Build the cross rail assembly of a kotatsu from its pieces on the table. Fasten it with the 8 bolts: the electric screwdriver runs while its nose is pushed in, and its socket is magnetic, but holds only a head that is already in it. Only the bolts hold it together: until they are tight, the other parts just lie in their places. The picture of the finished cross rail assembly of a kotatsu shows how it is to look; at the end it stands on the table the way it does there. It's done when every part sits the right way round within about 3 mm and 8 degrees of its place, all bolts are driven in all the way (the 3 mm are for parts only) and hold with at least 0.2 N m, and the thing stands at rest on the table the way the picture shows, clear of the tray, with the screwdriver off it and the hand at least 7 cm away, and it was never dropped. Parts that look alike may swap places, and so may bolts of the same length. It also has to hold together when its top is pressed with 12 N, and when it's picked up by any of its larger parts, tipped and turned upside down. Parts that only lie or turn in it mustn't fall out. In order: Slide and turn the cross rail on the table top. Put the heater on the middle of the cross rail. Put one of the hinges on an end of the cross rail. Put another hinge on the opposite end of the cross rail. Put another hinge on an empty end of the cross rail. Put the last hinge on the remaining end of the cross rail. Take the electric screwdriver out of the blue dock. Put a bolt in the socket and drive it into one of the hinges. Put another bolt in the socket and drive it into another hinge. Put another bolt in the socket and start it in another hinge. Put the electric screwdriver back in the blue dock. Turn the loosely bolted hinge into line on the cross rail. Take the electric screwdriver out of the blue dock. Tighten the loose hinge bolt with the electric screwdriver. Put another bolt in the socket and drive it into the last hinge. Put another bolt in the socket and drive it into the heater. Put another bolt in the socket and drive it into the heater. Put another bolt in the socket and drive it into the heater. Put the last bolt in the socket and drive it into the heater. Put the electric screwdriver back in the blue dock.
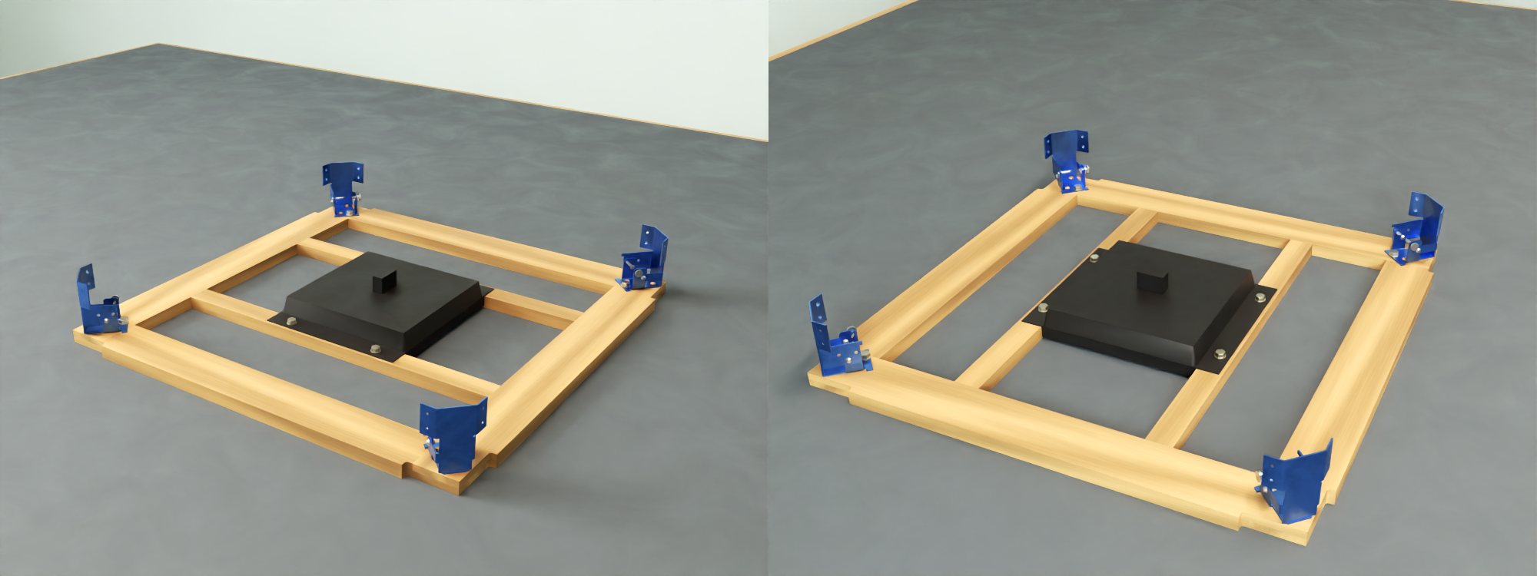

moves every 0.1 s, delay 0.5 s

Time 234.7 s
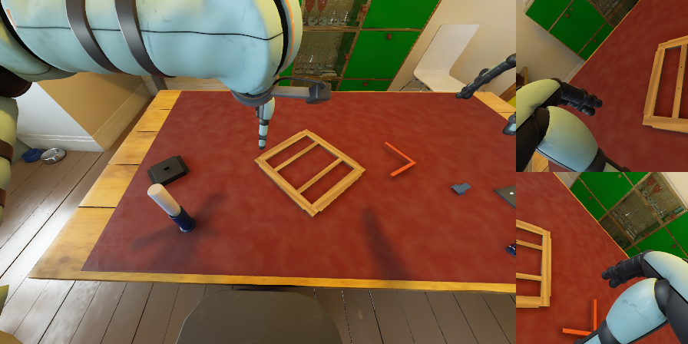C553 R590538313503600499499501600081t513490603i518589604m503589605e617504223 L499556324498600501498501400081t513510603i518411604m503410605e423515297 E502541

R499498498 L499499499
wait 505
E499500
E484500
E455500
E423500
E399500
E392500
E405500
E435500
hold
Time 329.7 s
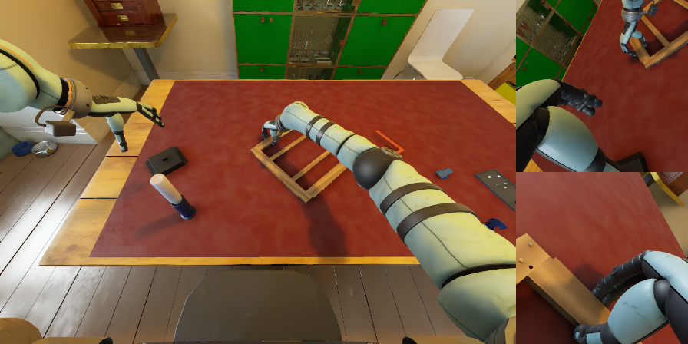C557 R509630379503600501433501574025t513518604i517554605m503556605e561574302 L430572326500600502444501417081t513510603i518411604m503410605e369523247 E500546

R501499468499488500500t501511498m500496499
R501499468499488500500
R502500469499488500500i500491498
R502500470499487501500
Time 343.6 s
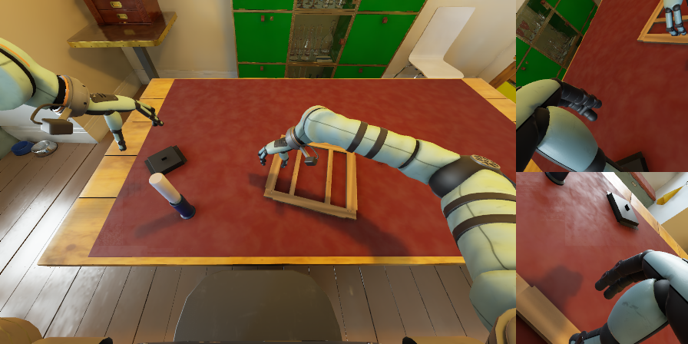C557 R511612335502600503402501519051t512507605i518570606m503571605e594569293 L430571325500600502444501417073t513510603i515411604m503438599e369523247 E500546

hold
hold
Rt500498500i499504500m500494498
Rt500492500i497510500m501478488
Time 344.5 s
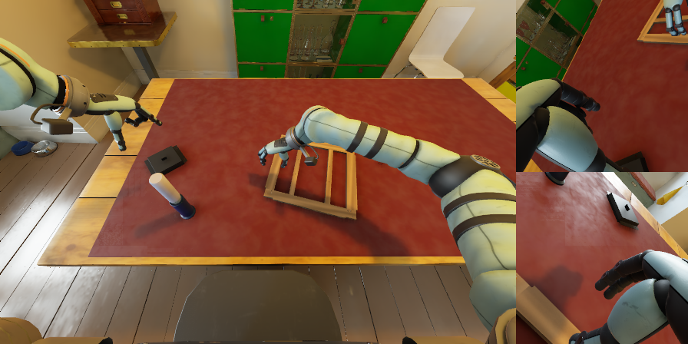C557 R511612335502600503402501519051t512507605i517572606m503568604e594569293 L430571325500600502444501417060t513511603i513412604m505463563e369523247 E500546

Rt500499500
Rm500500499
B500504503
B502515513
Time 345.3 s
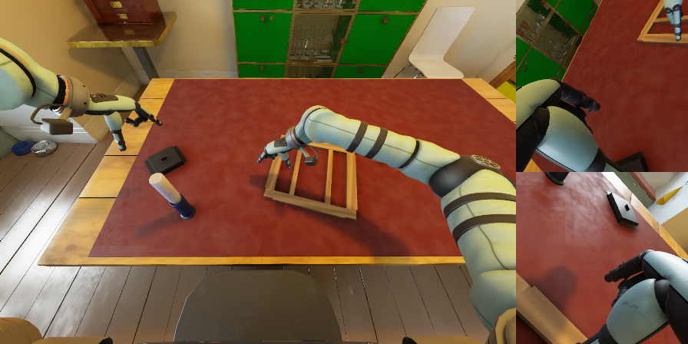C557 R510612335501600503402501519061t513489603i513589604m505537562e593569293 L429571325499600502444501417060t513511603i513412604m505463563e368523247 E500546

B502514513
B502512511
B505523521
B508534531
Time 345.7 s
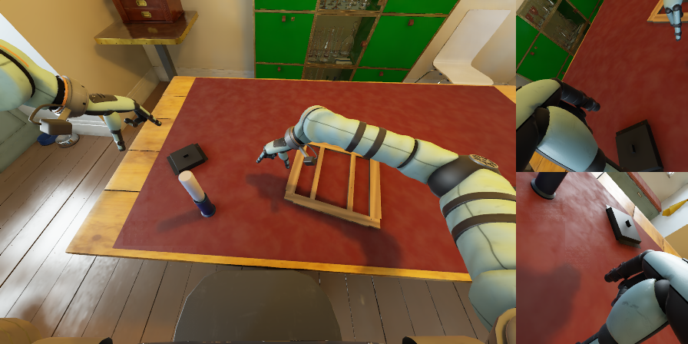C557 R511612335503600503402502519061t513489603i513589604m505537562e599569292 L430572325500600502444502417060t513511603i513412604m505463563e374523247 E500546

L484505502 B509538534
B507533529
B504518516
hold
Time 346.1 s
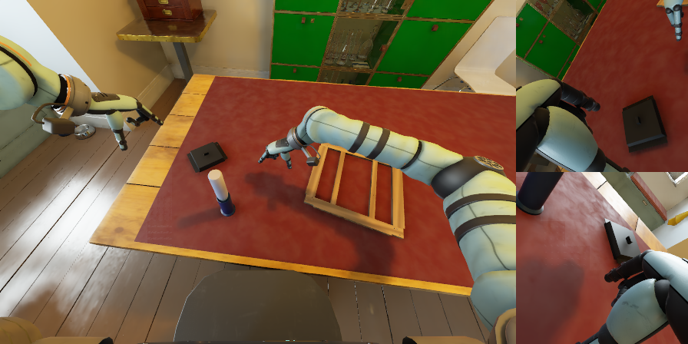C557 R510612335500600503402500519061t513489603i513589604m505537562e590570294 L429569325498600502444501417060t513511603i513412604m505463563e365523248 E500546

hold
hold
hold
hold
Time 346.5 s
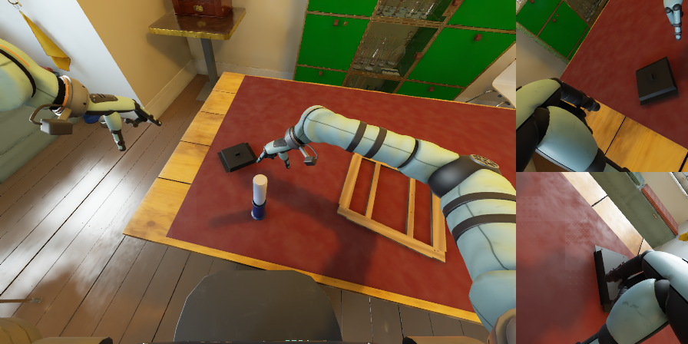C557 R513611334503600503402503519061t513489603i513589604m505537562e599569292 L431572325501600501444502417060t513511603i513412604m505463563e374522246 E500546

hold
hold
hold
hold
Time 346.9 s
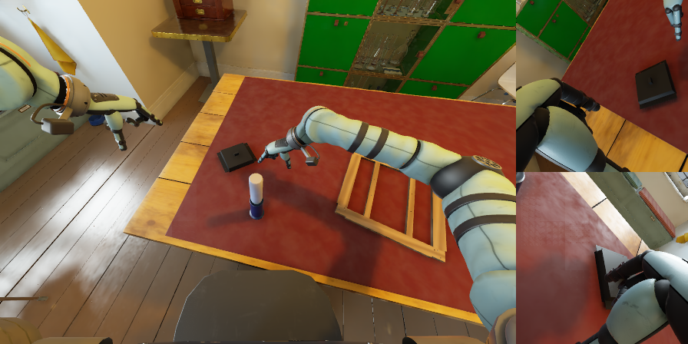C557 R510612335501600503402501519061t513489603i513589604m505537562e592569293 L429570325499600502444501417060t513511603i513412604m505463563e367523247 E500546

hold
hold
hold
hold
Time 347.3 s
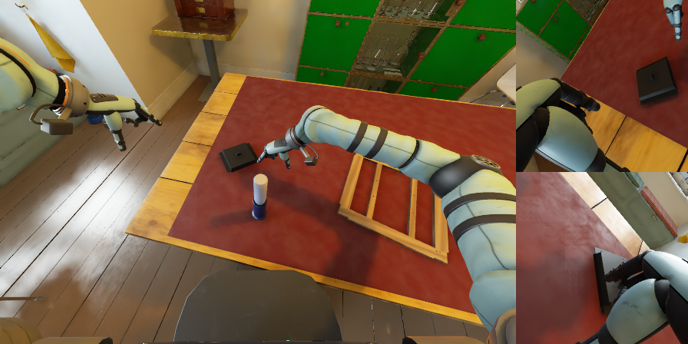C557 R511611335502600503402501519061t513489603i513589604m505537562e594569293 L430571325500600502444501417060t513511603i513412604m505463563e369523247 E500546

hold
hold
hold
hold
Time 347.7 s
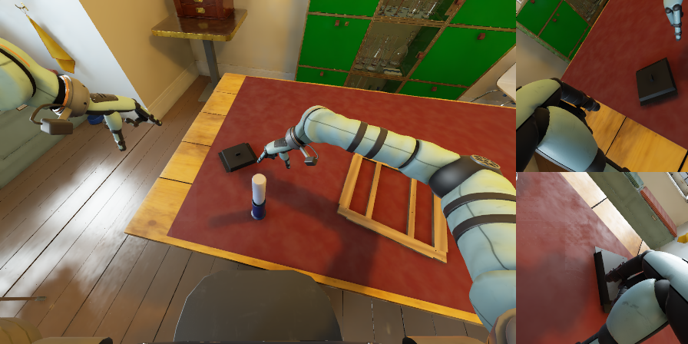C557 R511612335502600503402501519061t513489603i513589604m505537562e594569293 L430571325500600502444501417060t513511603i513412604m505463563e369523247 E500546

hold
hold
hold
hold
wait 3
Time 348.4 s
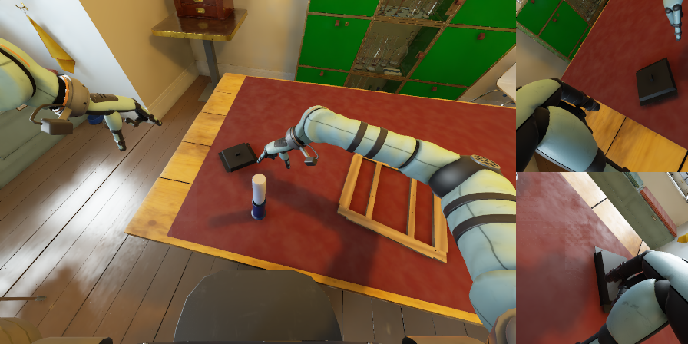C557 R511612335502600503402501519061t513489603i513589604m505537562e594569293 L430571325500600502444501417060t513511603i513412604m505463563e369523247 E500546

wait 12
R501496499t500509500i500495501 L502500500500499499500t500495501i500505501
R500491500t500513497i500490500 L504504502500497498500t500491500i500510496
R499488504498503501500t500516490i500489496 L507510505500492495500t500489496i500512492
R496488511495508504500t500514488i500487489 L511519510499487492500t500487489i500510489
R493492518493513506500t500511490i500489488 L515526514499483490500t500488487i500509488
R491500524491517508500t500506495i500490491 L517530516500481488500t500489490i500509493
R490505527489519510500i500497496 L519531517500480487500t500498499i500501499
R489506528488520510500t500503499i500498498 L519531517499479486500t500493499i501506498m500500498
R489507528489521510500t500502499i500499499 L519531517500479486500t501484496i502515495m500500497
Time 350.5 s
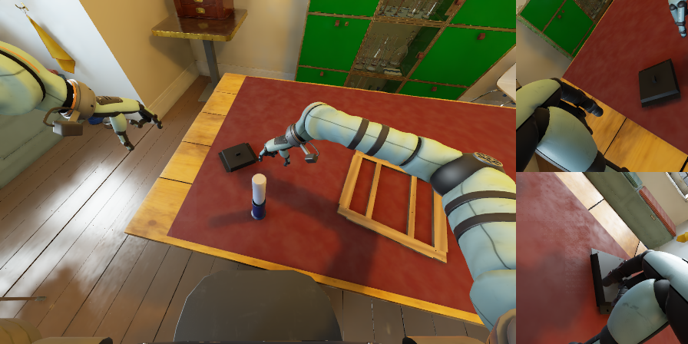C557 R510608337500600500403500522040t513504598i513578603m505537562e593568295 L432575328505600502452504412043t513500602i513425601m505463563e369524251 E500546

R489508528489521510500t500504499i500496499m500500499 L519532517500479487500t501479492i503520491
R489509528489521510500t501506499i501493499m500500497 L519532517500479487500t500501498i500498500m500500501
R489510528489521510500t500508498i501492498 L518533517500478487500t500508501
R489512525490520509500t501506499m500500497 L518533517500479487500
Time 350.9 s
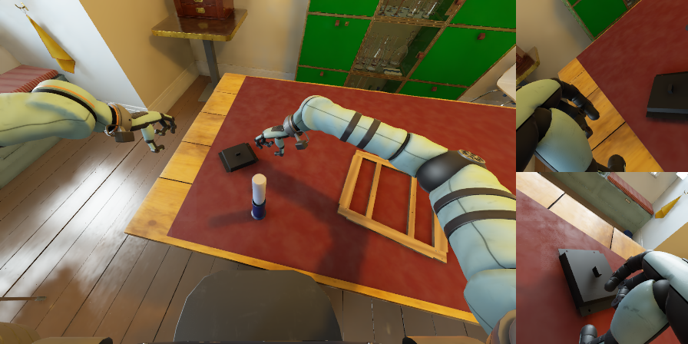C557 R506609347486598486412494547027t513512591i513567592m505537562e586570297 L439588336523597504480508402029t513490593i513432593m505463563e372531261 E500546

R490516520492517507500t500496501i500503501m500500502 L518533515500481488500m500500501
R491520515494513506500i499505502 L516532512500484490500e518538515
R493523508496508504500 L512528508500489493500
R495522502499505501500 L508526505500493496500
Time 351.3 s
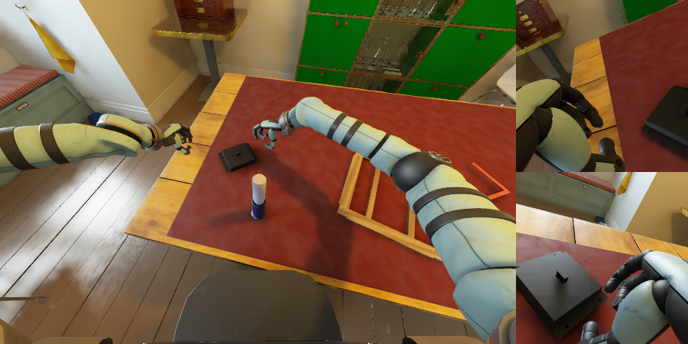C557 R499614361463589474435495576018t514518590i514561590m505537560e576574299 L447605345541590514518507402015t514480589i514441590m505464561e376547271 E500546

R496516498i500501500 L506524503501496498500
R498510497 L505521502501497499500
R500503498500500500500 L503516501
L502509500
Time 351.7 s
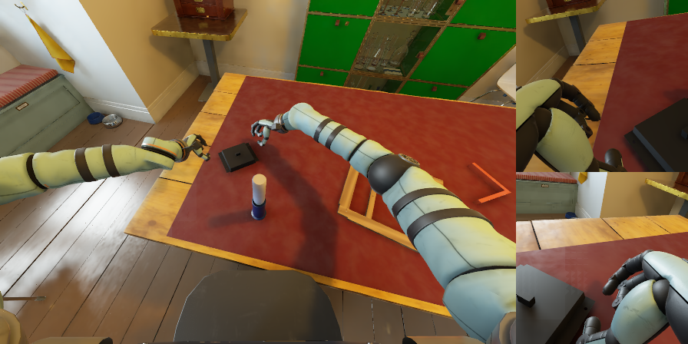C557 R495622368451583473450499587021t514516590i514563591m505537562e565579299 L453618351550584523539502408023t514485590i514436591m505464562e383562277 E500546

L501503499
R501498498
hold
hold
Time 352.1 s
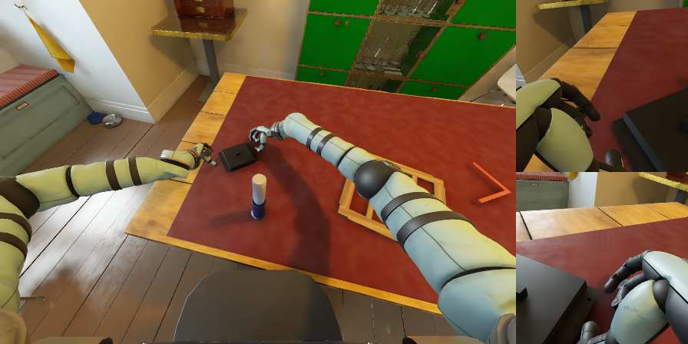C557 R494629368450583474453499588023t514515591i513564591m505537562e562581298 L455628353551582526545500411023t514485590i514436591m505464562e386571278 E500546

hold
hold
hold
hold
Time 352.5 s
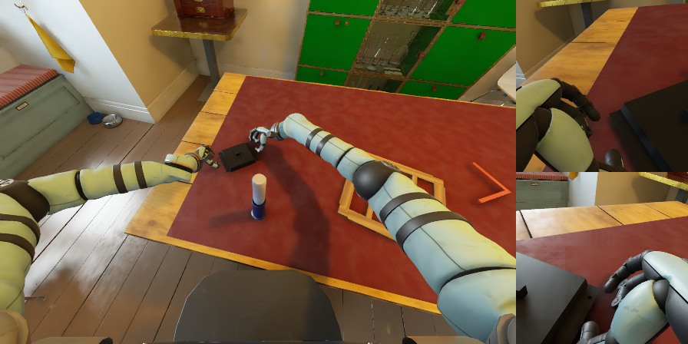C557 R494629368450583474453500588023t514515591i514564591m505537562e562581298 L455630353551582526545501411023t514485590i514436591m505464562e387572277 E500546

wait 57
R501499498 L501499499
R502505498 L503502499500501501500
R503509497 L505505500
R502509497 L505506500
R500507497 L503506500e505503503
R499505497 L502504500
R498505496 L501503500
R497505496 L501502501
R496505495t499500501 L502500502
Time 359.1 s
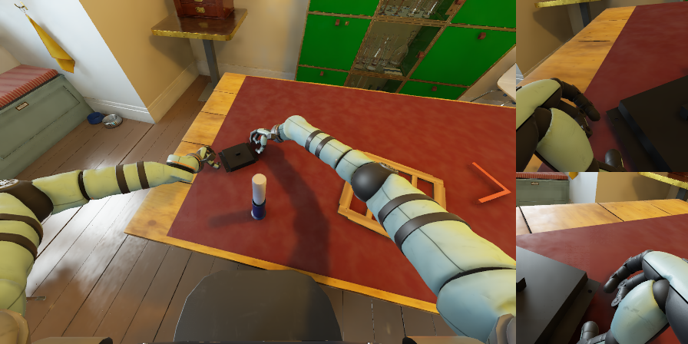C557 R494632367450582474453500588023t514515591i514564591m505537562e561583297 L457632353551582526544501410023t514485590i514436591m505464562e388574278 E500546

R495505495 L503500502
R495505496t499499501 L503500501i499500501
R494505495i499500502 L503500501
R494505495t499499502 L503499501t500501501
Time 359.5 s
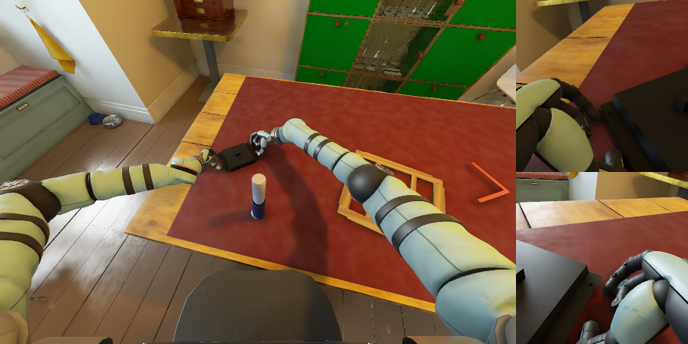C557 R494633368450582474453499588023t514515590i514565590m505537562e559583298 L457635354551582526544501410023t514485590i514436591m505464562e389575280 E500546

R495504496 L503498501i499499501
R496503496t500500501i500500501 L503497501t501500501i500500501
R496501496t501502500i500498500m500500499 L503496501t501498500i500503500m500500499
R496500496500500500500m500500498 L503496500m500500498
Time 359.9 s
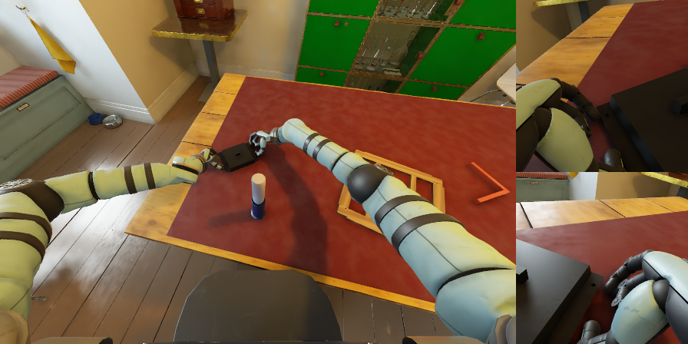C557 R493633368450583474453500588022t513515590i514564590m505537562e559583298 L458634355550582526544501410022t513485590i513436591m505464562e390575280 E500546

R496499496m500500497 L503495500m500500497
R496498496 L503495500t502498500
R496497497m500500497 L503495500m500500498
R496496497 L503494500t502498500i500502500m500500498
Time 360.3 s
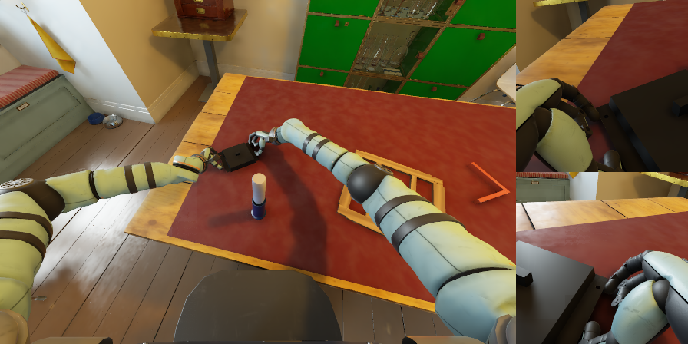C557 R492633367450583474453500588022t512515590i514563591m505537562e560583298 L458634355550582526545501410023t512485591i513436592m505464562e390575280 E500546

R497495497i500498500 L503492500
R497493496t501502500 L503490500
R497492495 L503490499
R497492495t502501500 L503491499i500501499m500500501
